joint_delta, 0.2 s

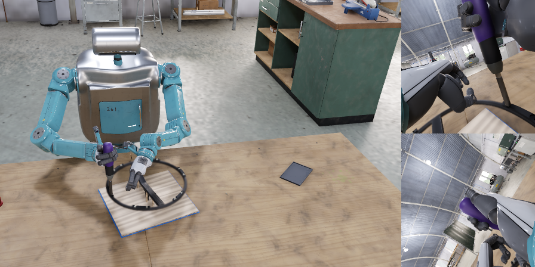R joints 73 21 -58 83 125 30 25, 741 -41 294, 46 79 40, 84 -53 7, 0, tips 67 95 78, 21 31 75, 5 28 63. L joints 72 2 -39 69 17 -43 41, 767 -32 144, 43 -47 -77, -85 6 -52, 3, tips 18 -34 107, 18 -60 108, 6 -43 74. Torso joints 159. Base. Camera 1924 -111 1093, -82 24 -52, 25 97 5

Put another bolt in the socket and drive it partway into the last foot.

R500499502501501502501500t497500502i501500491m501505494 L500500500499500500500501t500500500i500501500m500500500 B500500500
